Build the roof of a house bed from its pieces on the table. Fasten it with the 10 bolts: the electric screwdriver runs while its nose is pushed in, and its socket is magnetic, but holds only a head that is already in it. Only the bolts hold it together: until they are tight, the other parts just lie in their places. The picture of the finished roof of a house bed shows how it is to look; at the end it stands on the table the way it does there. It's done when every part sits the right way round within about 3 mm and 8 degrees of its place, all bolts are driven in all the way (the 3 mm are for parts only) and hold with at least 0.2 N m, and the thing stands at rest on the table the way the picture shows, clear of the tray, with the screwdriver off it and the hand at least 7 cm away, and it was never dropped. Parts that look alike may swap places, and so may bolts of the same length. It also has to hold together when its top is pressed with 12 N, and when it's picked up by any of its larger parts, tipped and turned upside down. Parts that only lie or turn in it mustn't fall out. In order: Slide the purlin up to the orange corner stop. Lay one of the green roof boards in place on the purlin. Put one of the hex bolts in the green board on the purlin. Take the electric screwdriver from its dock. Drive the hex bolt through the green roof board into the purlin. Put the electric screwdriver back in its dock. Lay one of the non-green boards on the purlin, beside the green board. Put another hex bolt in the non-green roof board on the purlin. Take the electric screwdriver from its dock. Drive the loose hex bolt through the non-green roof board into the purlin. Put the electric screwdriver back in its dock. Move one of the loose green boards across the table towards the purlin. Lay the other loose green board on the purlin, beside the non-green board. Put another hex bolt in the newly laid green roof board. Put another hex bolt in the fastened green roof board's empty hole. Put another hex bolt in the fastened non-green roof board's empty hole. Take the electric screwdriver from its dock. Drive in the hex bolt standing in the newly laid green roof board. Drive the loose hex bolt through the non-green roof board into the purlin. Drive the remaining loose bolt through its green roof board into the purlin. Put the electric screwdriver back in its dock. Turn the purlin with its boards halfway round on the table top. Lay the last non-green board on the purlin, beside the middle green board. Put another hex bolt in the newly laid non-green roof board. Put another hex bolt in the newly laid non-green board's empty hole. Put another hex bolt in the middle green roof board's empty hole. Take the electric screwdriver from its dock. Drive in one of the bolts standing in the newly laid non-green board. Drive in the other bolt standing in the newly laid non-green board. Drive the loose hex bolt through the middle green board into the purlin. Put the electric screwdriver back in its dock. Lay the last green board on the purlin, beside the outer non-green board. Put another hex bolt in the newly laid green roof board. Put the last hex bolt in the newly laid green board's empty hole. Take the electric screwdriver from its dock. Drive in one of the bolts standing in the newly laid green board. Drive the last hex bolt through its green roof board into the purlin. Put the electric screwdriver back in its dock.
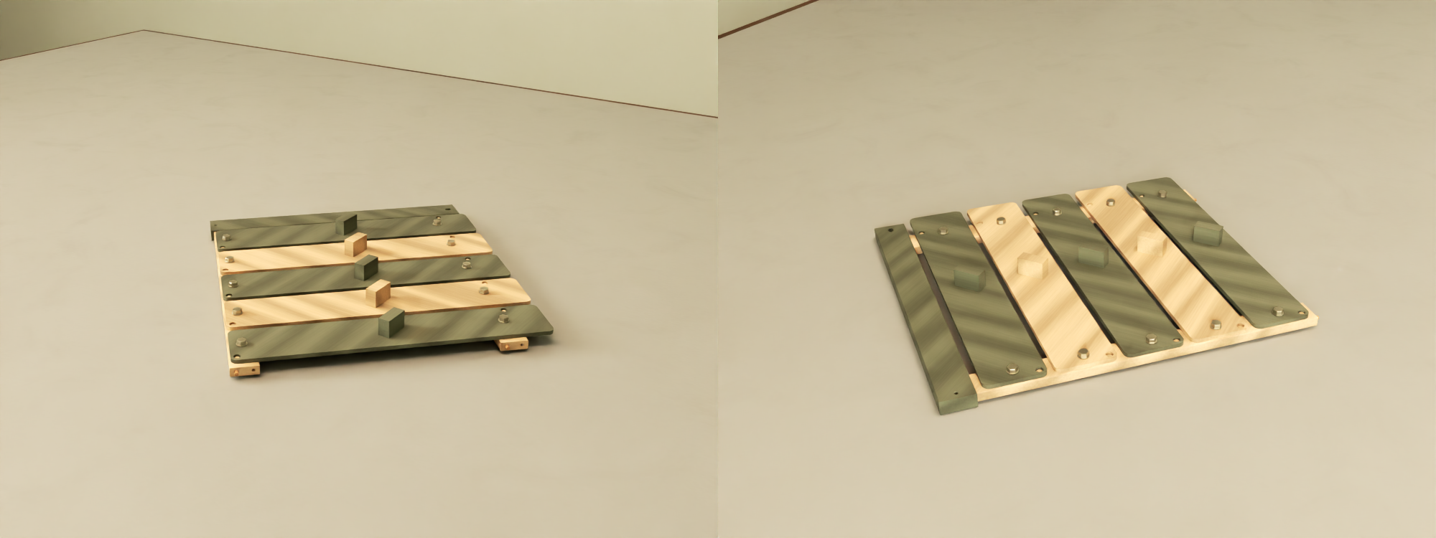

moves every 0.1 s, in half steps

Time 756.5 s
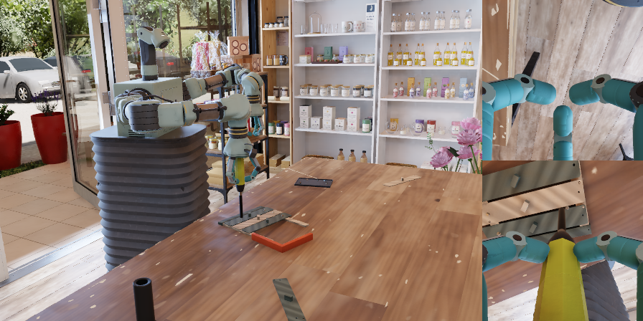C515 R494618603499600503400499500025t500479632i518509632m483511632e429558577 L511613764501600499402501479015t500515632i513492633m486492633e490550831

R479492455500502500500
R484496466499502502500
R491498479
hold
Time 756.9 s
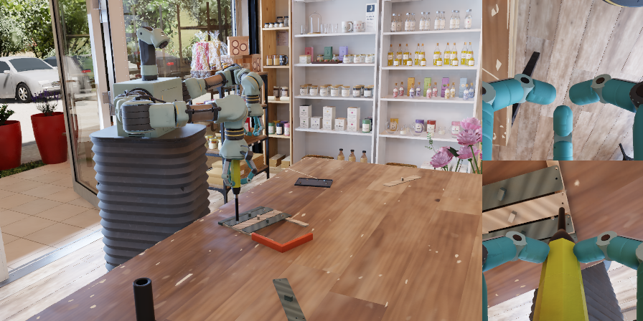C515 R491618596498600503400498501025t500479632i518509632m483511632e425558575 L511613764501600499402501479015t500515632i513492633m486492633e490550831

R498496499
R497494501500500500500
hold
hold
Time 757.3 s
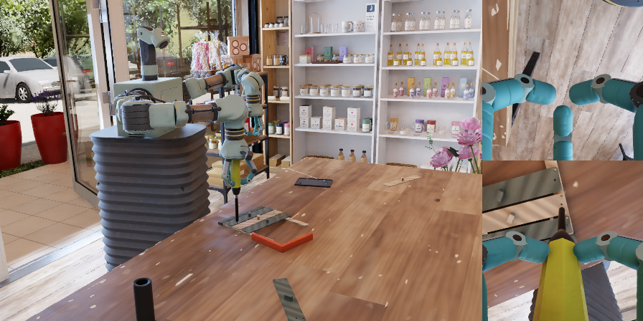C515 R491618596498600503400498501025t500479632i518509632m483511632e425558575 L511613764501600499402501479015t500515632i513492633m486492633e490550831

hold
R499496502
hold
hold
hold
hold
hold
hold
hold
hold
hold
hold
hold
hold
hold
hold
Ri488492491
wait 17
Rm512492492
hold
hold
hold
hold
hold
hold
hold
hold
hold
R497498501
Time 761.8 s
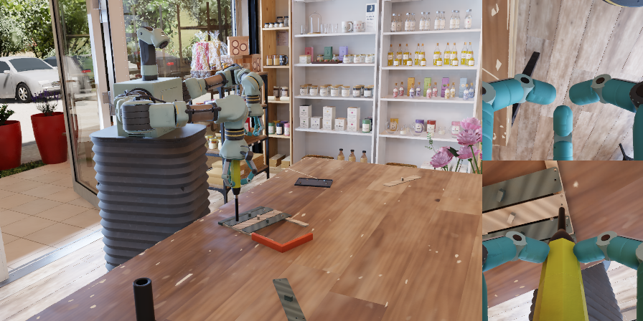C515 R492618596498600503400498501025t500479632i518509632m483511632e425558575 L511613764501600499402501479015t500515632i513492633m486492633e490550831

R498502499
R498504499
R501502498
R500500500
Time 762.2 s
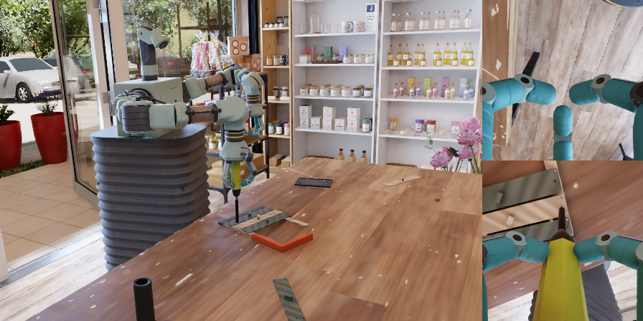C515 R492619595498600503400498501025t500479632i518509632m483511632e425559575 L511613764501600499402501479015t500515632i513492633m486492633e490550831

hold
R497498501
R498496499i488491491
R500496500
